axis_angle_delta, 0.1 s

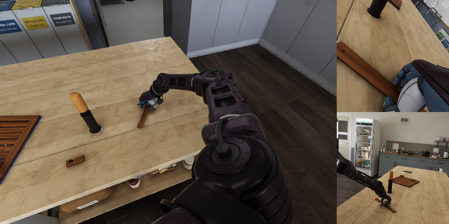R 516 -408 758, -4 1 -100, 90 43 -3, 12, tips 14 21 91, 15 56 92, 5 37 63, -8 34 55, -18 33 50. Base. Head -51 50. Camera 99 -62 1369, 41 -50 -77, -77 -63 0

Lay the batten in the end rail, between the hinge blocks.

position: -0.1 0.0 -0.2; rotation: -0.45 0.84 0.31 0.2; gripper: 1.1; thumb: 0.0 0.1 -0.1; index: 0.0 -0.2 -0.1; middle: 0.0 0.0 -0.1; ring: 0.0 0.0 0.0; little: 0.0 0.0 0.0
base: 0.0 0.0 0.0
